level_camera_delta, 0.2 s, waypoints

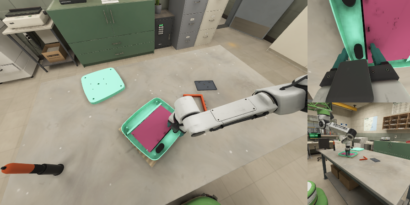R 120 558 199, -1 100 0, -75 0 66, 70. Base. Head -20 56. Camera 1360, 0 83 56, 100 0 0

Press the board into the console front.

R500500501500501499497 B500500500
